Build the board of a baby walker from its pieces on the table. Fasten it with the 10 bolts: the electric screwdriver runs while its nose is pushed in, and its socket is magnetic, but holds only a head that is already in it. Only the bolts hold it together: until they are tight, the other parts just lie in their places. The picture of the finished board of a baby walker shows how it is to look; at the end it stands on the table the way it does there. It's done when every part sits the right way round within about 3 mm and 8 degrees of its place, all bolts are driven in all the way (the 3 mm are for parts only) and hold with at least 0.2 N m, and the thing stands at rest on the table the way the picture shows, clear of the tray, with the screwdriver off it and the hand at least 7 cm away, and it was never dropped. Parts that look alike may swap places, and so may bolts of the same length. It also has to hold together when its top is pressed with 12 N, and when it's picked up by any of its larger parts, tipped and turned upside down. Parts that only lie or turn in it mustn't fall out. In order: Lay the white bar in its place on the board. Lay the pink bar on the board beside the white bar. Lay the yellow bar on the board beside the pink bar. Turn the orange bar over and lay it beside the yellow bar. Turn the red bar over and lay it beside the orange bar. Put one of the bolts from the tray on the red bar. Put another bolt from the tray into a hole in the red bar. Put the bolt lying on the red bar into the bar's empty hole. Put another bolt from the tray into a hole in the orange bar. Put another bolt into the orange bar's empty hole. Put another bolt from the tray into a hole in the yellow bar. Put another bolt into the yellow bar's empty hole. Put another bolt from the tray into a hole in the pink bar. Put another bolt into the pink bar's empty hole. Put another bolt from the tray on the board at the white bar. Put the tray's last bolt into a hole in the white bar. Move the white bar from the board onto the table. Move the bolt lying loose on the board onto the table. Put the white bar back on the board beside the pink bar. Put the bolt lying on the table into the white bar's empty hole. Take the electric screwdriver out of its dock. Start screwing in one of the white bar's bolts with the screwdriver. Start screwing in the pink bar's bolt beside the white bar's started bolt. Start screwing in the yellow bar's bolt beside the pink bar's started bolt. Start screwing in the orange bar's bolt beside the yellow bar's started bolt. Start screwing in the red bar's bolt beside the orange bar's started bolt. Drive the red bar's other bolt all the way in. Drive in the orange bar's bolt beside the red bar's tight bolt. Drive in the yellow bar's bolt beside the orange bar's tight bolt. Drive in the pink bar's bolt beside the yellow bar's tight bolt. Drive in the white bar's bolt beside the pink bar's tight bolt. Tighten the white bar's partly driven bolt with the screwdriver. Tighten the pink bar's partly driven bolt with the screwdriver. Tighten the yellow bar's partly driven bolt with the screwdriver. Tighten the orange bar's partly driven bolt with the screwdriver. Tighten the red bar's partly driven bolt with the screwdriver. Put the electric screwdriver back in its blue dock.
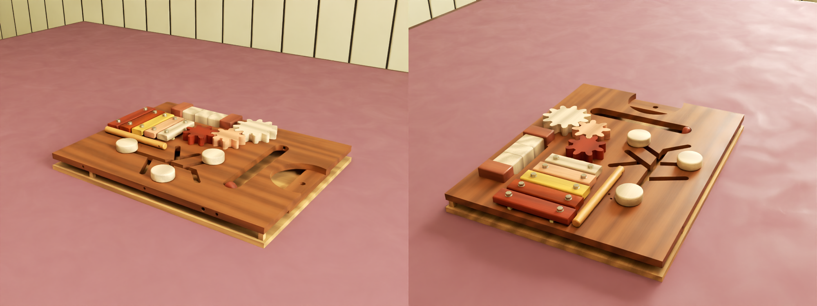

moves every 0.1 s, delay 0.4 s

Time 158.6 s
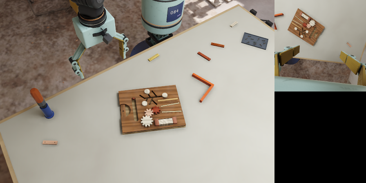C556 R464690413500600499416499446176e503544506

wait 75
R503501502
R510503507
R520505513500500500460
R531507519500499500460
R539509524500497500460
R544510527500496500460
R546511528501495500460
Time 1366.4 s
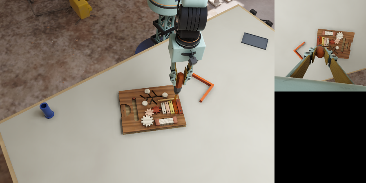C556 R545717416500600498401500490033e548533480

hold
hold
hold
hold
hold
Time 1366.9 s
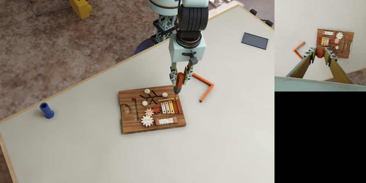C556 R545717416500600498401500490033e548533480

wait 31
R499499500500500499500
R498500500
R498501500
R499502500
R500502500
hold
hold
hold
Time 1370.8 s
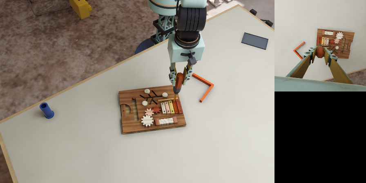C556 R545718416501600499401500490033e547534480

R500500500500493499500
R500500500500486499500
R500499500500481499500
R501500501500481500500
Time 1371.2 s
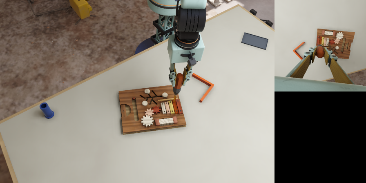C556 R545718416500600499401500490033e547534479

R501499501499481500500
R500499500500482500500
R501499500500488500500
hold
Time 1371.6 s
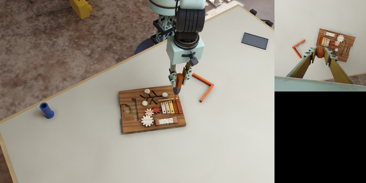C556 R545718416501600499403501477033e546534479

R502498501499506501500
R501499501499514501500
R500500500500519501500
R499501499501519500500
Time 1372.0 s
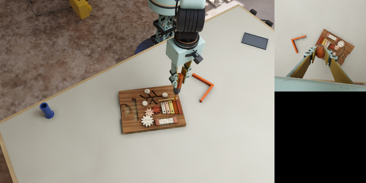C556 R545719416502600499413501451033e547534479

R500501500501519500500
R500500500500519500500
R500498501499513500500
R500499500
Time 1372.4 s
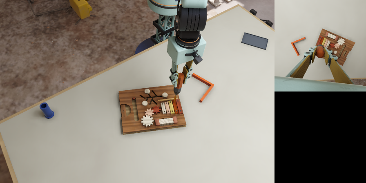C556 R545719416500600498407500462033e548534480

hold
hold
hold
hold
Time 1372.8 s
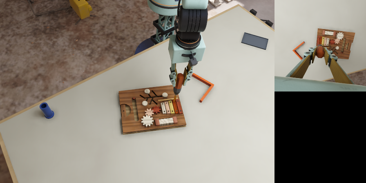C556 R545719416500600498401500490033e548534479

hold
hold
hold
hold
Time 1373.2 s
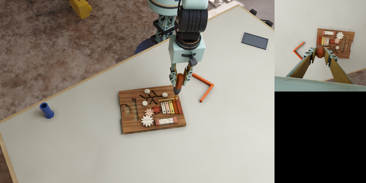C556 R545719416500600499400500490033e548534479

hold
hold
hold
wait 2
R500500500
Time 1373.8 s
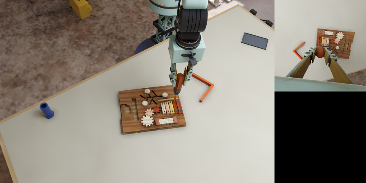C556 R545719416500600498400500490033e548534479

R500501500
R500502500
hold
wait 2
R500502500
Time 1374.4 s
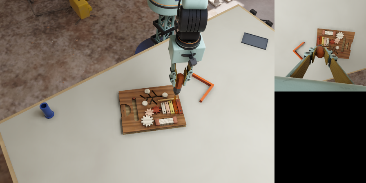C556 R545719416500600499400500490033e548535479

hold
R500502500
hold
R500503500
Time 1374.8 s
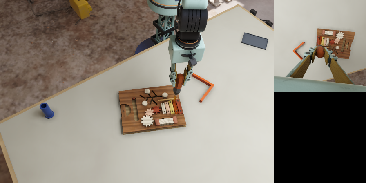C556 R545719416500600498400500490033e548535479

hold
R500502500
hold
hold
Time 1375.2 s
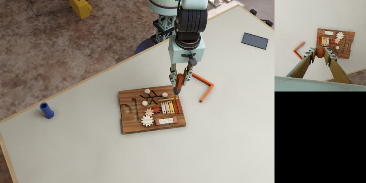C556 R545719416500600498400500490033e548535479

R500503500
hold
R500503500
R500504500
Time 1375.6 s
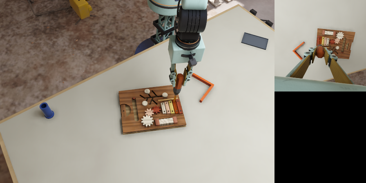C556 R545720416500600499400500490033e548535479

hold
R500502500
R500502501
hold
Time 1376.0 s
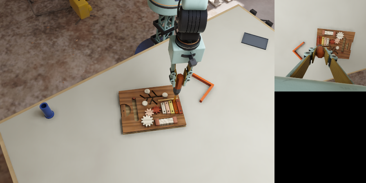C556 R545720416500600499400500490033e548535479

hold
R500503500
R499504500
R499503500
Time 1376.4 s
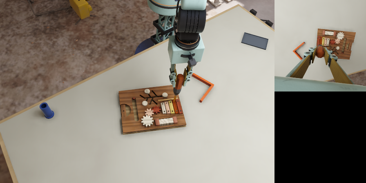C556 R545720416501600498400501490033e547535479

hold
R500502501
hold
hold
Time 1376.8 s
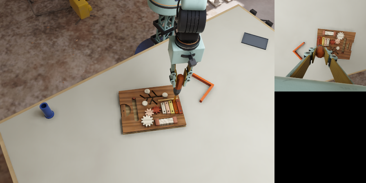C556 R545720416501600498400501490033e547535479

hold
R500502501
R500500501
R500499501
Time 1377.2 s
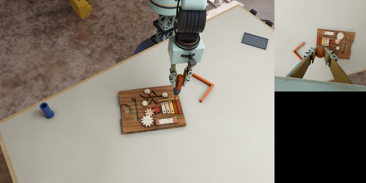C556 R545720416500600498400500490033e547535479

hold
hold
hold
hold
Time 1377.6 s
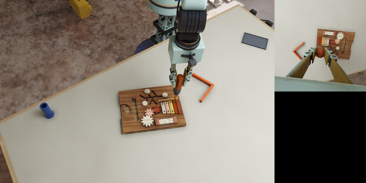C556 R545720416500600498400500490033e548535479

hold
R500500500
hold
R500501500
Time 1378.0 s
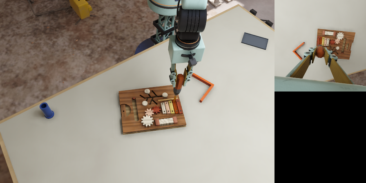C556 R545720416500600498400500490033e548535479

R500499501
hold
hold
hold
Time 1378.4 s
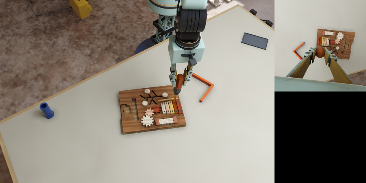C556 R545720416500600498400500490033e548535479

hold
hold
hold
hold
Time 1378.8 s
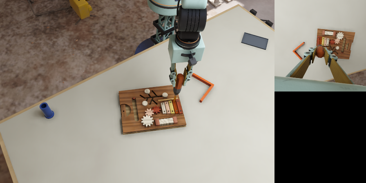C556 R545720416500600497400500490033e548534479

hold
hold
hold
hold
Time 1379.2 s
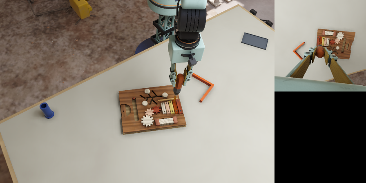C556 R545719416501600498400500490033e547535479

hold
hold
hold
hold
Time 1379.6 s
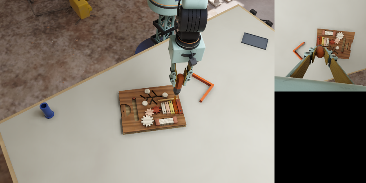C556 R545719416500600498400500490033e548534479

hold
hold
R500502500
R500503499
